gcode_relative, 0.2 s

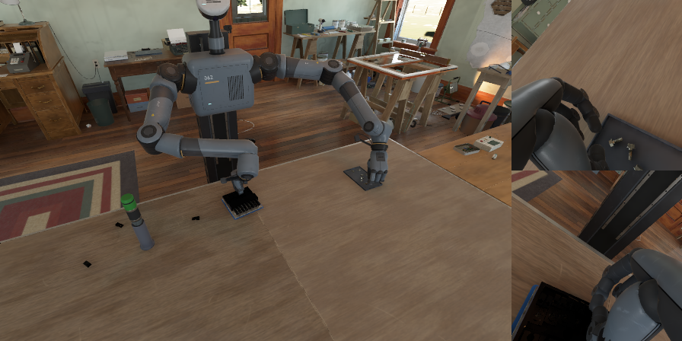R 428 -64 26, 0 0 -100, -100 9 0, 0, tips 18 41 105, 24 50 109, 6 45 64, -14 43 56. L 594 480 24, 0 -1 -100, -87 49 0, 5, tips 17 -31 108, 25 -61 109, 6 -44 75, -13 -40 67. Base. Camera 1181 -288 722, -74 30 -60, 38 92 -2

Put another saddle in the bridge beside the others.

T1 G91 G1 X0.1 Y-0.4 Z2.6
T2 G91 G1 X0.0 Y0.0 Z0.0 A0.0 B0.0 C0.0 S4.4
